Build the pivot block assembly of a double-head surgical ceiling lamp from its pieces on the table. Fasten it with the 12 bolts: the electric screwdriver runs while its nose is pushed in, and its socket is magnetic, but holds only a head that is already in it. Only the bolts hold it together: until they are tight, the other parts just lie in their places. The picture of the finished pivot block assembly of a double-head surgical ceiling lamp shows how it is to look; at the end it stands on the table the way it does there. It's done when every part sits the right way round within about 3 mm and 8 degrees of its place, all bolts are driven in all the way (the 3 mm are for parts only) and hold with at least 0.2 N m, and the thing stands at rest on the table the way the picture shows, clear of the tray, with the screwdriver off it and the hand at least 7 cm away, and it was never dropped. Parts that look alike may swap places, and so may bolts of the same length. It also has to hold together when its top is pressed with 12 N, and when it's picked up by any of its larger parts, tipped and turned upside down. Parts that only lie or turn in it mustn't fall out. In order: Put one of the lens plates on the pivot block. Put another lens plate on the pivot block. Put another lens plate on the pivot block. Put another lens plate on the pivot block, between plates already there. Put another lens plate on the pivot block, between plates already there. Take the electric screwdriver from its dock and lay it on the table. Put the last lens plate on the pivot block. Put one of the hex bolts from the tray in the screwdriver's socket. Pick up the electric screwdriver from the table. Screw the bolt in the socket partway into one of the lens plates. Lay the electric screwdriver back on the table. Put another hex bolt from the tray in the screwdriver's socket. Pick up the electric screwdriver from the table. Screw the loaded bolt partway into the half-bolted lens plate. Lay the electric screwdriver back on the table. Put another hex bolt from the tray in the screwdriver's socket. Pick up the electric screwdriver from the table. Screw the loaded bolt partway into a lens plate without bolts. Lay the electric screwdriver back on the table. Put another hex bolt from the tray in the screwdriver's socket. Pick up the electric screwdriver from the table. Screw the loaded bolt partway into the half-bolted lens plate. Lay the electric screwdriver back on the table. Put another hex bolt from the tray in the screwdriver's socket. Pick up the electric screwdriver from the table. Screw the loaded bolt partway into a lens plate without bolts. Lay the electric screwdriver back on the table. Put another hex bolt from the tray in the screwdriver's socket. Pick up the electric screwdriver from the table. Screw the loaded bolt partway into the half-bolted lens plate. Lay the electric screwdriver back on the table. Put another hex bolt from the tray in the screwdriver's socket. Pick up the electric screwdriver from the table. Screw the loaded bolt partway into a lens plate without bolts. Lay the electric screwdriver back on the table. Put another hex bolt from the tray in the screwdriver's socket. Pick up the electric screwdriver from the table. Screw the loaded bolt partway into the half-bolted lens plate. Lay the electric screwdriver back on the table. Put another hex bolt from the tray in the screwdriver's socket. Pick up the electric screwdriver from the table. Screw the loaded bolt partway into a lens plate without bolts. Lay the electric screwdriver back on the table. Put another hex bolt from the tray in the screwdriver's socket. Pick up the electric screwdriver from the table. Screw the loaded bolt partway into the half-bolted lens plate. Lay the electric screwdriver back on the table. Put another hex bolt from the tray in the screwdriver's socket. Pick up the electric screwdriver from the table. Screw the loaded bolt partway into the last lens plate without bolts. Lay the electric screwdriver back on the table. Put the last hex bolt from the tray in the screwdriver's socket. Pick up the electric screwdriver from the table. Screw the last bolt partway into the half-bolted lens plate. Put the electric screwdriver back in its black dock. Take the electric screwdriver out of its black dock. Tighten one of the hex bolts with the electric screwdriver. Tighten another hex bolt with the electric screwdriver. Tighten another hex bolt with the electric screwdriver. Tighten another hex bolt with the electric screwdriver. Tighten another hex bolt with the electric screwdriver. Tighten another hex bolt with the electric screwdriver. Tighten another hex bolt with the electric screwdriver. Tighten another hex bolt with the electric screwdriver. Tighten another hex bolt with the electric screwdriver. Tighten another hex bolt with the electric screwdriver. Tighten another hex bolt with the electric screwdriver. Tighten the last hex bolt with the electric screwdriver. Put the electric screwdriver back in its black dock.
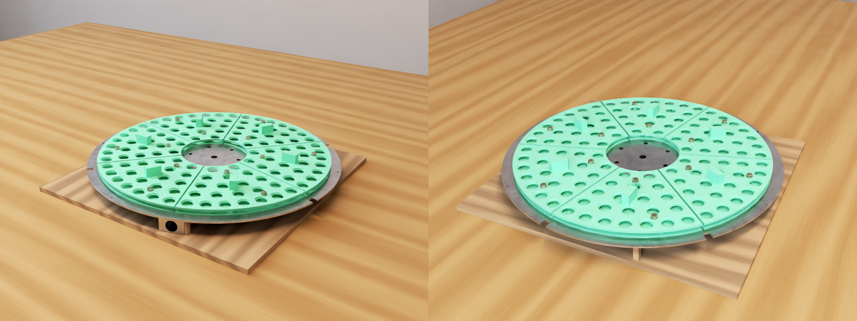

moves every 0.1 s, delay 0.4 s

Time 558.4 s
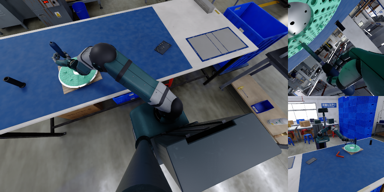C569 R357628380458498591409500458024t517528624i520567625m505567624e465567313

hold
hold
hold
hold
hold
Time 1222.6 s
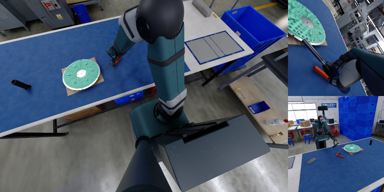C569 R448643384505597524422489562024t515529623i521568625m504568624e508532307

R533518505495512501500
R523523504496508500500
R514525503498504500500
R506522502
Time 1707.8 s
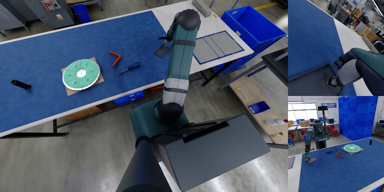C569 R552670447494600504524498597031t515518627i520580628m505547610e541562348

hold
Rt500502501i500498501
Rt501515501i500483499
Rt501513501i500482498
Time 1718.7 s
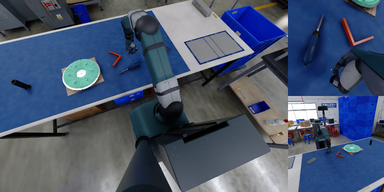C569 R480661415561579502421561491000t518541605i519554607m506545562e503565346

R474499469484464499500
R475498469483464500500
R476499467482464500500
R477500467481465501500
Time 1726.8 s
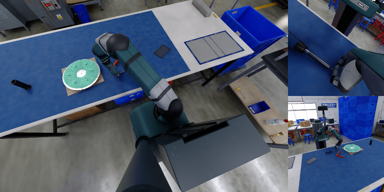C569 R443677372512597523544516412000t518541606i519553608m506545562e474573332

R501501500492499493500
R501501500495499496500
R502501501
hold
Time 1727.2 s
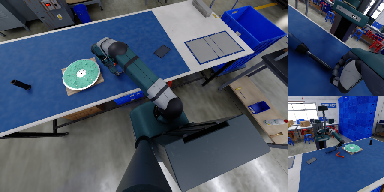C569 R444677372524597510546498411000t518541606i519553608m506545562e472585336

R502501501500500500500
R502501501
hold
R502500500502501502500
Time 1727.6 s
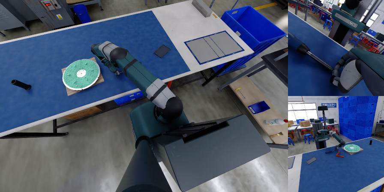C569 R445677372530596502546488412000t518541606i519553608m506545562e471593337

R501500500505501504500
R501499500508501506500
R502499500509501508500t502508494
R502499499510501509500
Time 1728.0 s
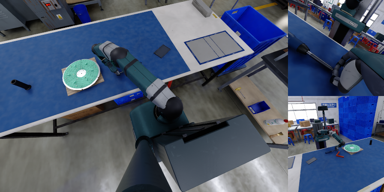C569 R446677373529596502546488412000t518541606i519553608m506545562e471593338

R502499500510501509500
R501499500509501508500
R501498500509501508500
R502498500507501507500
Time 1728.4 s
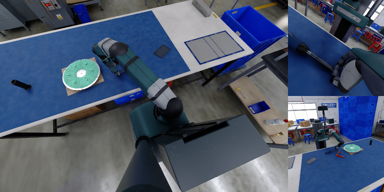C569 R446678373522597511545500411000t518541606i519553608m506545562e473583336

R502499501505500505500
hold
R501500501500500500500
R501499501498500498500
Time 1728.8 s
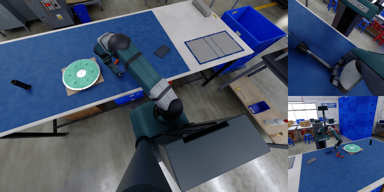C569 R446678373510596524542518411000t519541606i519553608m506545562e476571332

R501499500498500498500
hold
R500501499
R498501499
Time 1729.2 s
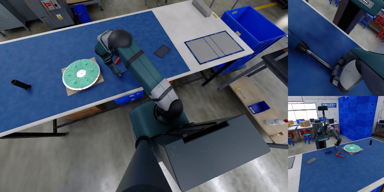C569 R446677373506596528541523412000t519541606i519553608m506545562e478568331

R497501499i500496498
R497500498500500499500
R497500498
hold
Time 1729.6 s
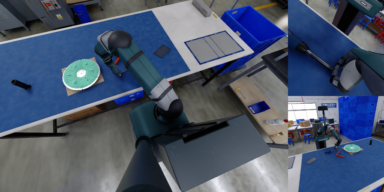C569 R446677373508596527542521412000t519541606i519553608m506545562e477569332

hold
hold
Ri501496499
hold
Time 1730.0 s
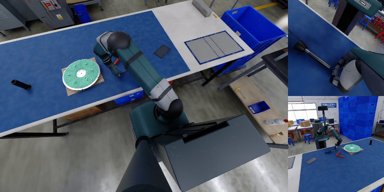C569 R445677372509596527542521412000t519541606i519553608m506545562e476570331

hold
hold
hold
hold
hold
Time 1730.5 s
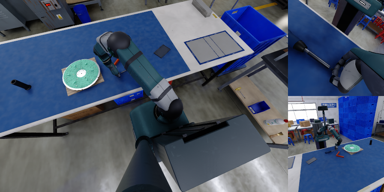C569 R445677372509596527542521412000t519541606i519553608m506545562e476570331

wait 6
R500499500498499499500
R500499501495499496500
R501500501492499493500
R501500501491499492500
R501500501490499491500
R501500502489499491500
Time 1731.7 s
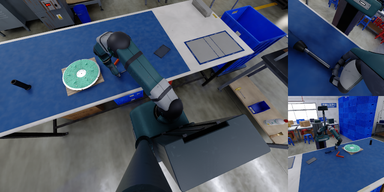C569 R444677372509596526543520412000t519541606i519553608m506545562e476571332

R501501502490499491500
R500501501492500493500
R501500500495500495500
R501500500
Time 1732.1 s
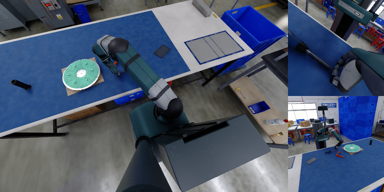C569 R445677372520597514545503411000t519541606i519553608m506545562e473580335

R502500501499500500500t500508494
R502501501
R502501501
hold
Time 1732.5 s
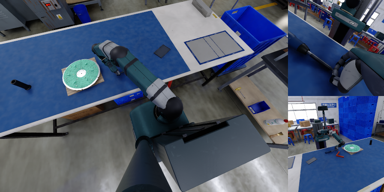C569 R446677373529596502545488412000t519541606i519553608m506545562e471592338

R502500500502500501500
R502500500505501504500t502508494
R502499501507501506500
R502499500509501508500
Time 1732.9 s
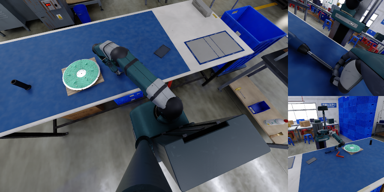C569 R447677373530596501545487412000t518541606i519553608m506545562e472593338

R502499500510501509500
R501498500510501509500
R501499501509501508500
R502499501509501508500
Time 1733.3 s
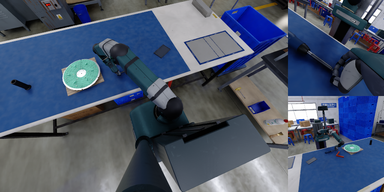C569 R447677373525597507545495411000t518541606i519553608m506545562e473587337

R502499500508501507500
R502499500505500505500
R501499501502500503500
R501500501500500500500
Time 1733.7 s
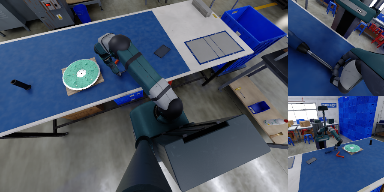C569 R447677373513597520543513411000t518541606i519553608m506545562e476574334

R501499501499500499500
R501500501498500499500
R500500500498500499500
R499501499499500499500
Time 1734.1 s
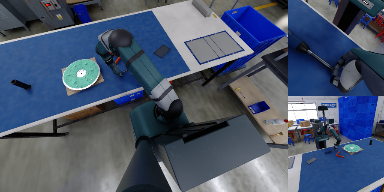C569 R447677374506596528541523412000t518541606i519553608m506545562e478568332

R498501499
R497500499
R497499498
R497499498500500500500
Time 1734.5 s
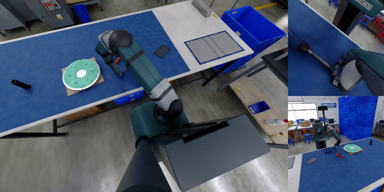C569 R447677374508596526541521411000t518541606i519553608m506545562e478569332

R497500498
hold
R500500500
hold
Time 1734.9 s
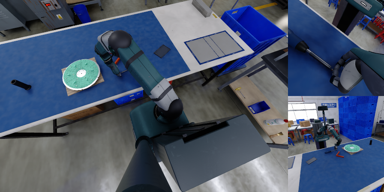C569 R446677373509596526542521411000t518541606i519553608m506545562e477569332

hold
hold
hold
hold
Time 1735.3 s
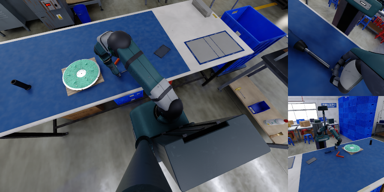C569 R445677373509596527542521412000t518541606i519553608m506545562e477570332

hold
hold
hold
R500500500500500500500
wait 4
R500500500497499498500
R501500501494499495500
R502500501491499492500
R502500501490499491500
R502500501489499491500
R502501501489499491500
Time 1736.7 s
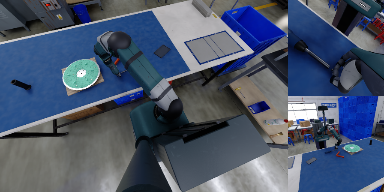C569 R445677373510597524543517411000t518541606i519553608m506545562e476571332

R501501501491499492500
R500501501493500494500
R501501501496500497500
R502501501
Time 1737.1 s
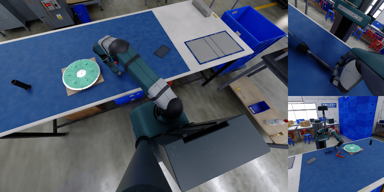C569 R447677373522597510545499411000t518541606i519553608m506545562e474581336

R502501501
R502501501
hold
R502500501
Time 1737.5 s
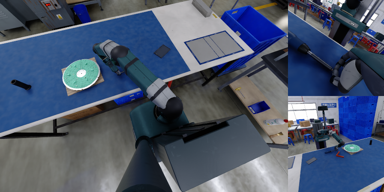C569 R448677373529596502545488412000t518541606i519553608m506545562e472591338

R502500500502501502500
R502500500506501504500
R501499499508501507500
R501498500509501508500
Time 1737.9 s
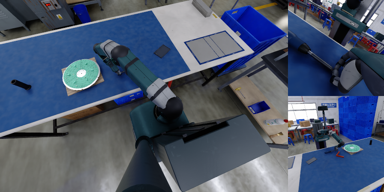C569 R448678373529596501545488412000t518541606i519553608m506545562e472591338

R501498500510501509500
R501499500510501509500
R501499500509501508500
R501499501508501508500
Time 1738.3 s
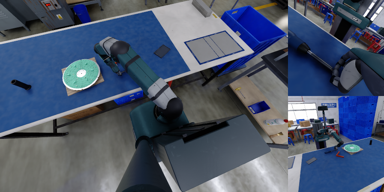C569 R448678374522597510544499410000t518541606i519553608m506545562e474585337

R501499501507500506500
R502500500504500504500
R502500500t500505498i501493495
R501499501
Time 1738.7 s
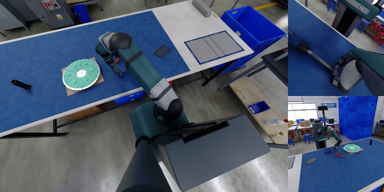C569 R448677374511597523542516411000t518541606i519553608m506545562e477572334

R501499501499500499500
R500500500500500500500
hold
hold
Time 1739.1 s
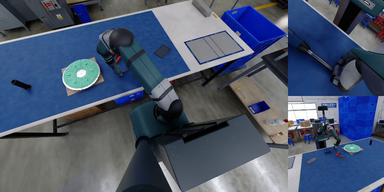C569 R448677374506596528541523412000t518543604i519553607m506545562e479567332

R500500499
hold
R500500500
hold
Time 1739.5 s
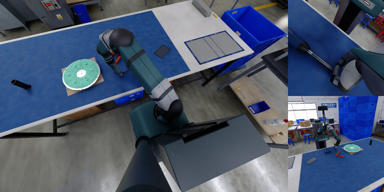C569 R448677374506596528541523412000t518543605i519552607m506545562e479567332

hold
hold
hold
hold
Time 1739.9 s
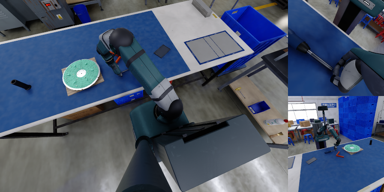C569 R448677374506596528541523412000t518543605i519552607m506545562e479567332

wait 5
Ri501495497
R500500500499501498500t500501499i500498498m500500502
R500500500498502497500t500496501i500504500m500499507
Rt499493502i499506501m500497509
Ri499506501m500499509
hold
Rt500498500m500500502
Rm500500502
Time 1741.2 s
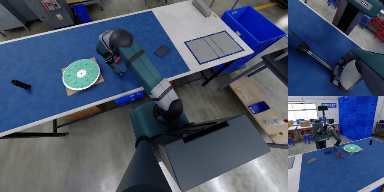C569 R448677374509596526540521411000t518542605i519554607m507544566e478569332

hold
R498500499
R497499498500499500500
R496499497
R495496497500499500500
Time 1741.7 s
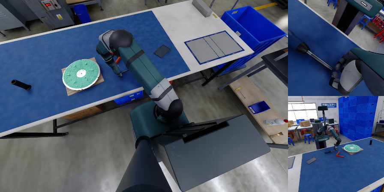C569 R448677374509596526540520411000t517536606i518559608m507543574e478569333

R495492497500499500500
R496488498500499500500
R497484499
R498484500
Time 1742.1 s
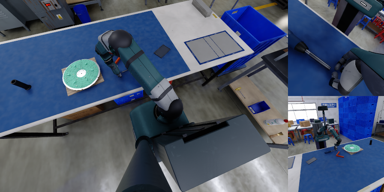C569 R447677373509596526541520411000t517536606i518559608m507543574e478569332

R499490500
hold
hold
hold
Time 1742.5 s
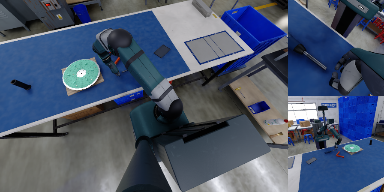C569 R445672373509596526542521412000t517536606i518559608m507543574e478567330

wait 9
R500494500
R500485500t500498500i500501500
R501480500506509500500
R502481499514521500500
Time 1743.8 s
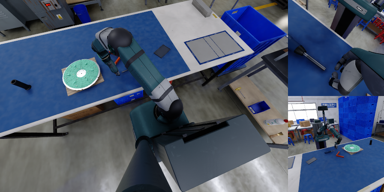C569 R445670373509596526542520412000t517536606i518559608m507543574e478566330

R502487498519532501500
R502494498521538503500
R501499500520541504500
R502501501518543506500
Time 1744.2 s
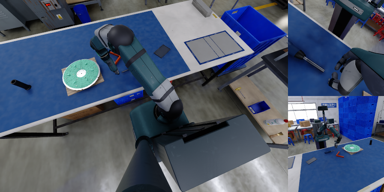C569 R445664373511594531534526410002t517534606i518560608m507543575e480563328

R502500502517544508500
R503499503515545510500
R503499503513545512500
R503499503511545514500
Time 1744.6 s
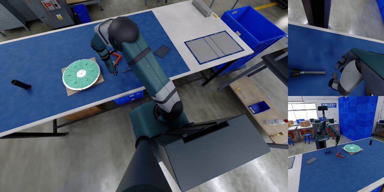C569 R446662373530583546483552416003t517534606i518560608m507543575e484554323

R503498502509546516500
R504498503507546518500
R504498503506545519500
R505498503504545521500
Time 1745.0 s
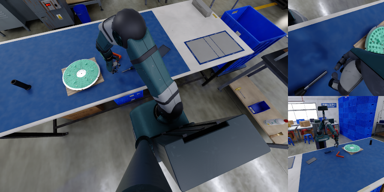C569 R448661373546580537431559458003t517534606i518560608m507543575e489547320

R507498502503545523500
R507498502502543525500
R507500502500540526500
R507503501499536525500
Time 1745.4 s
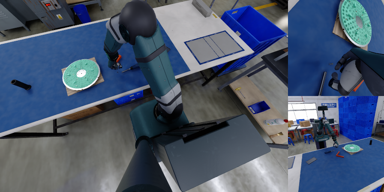C569 R450661374542590515410539519003t517534606i518560608m507543575e496542317

R506511501499527520500
R504519501499518514500
R502522501500509508500
R502519500500504503500
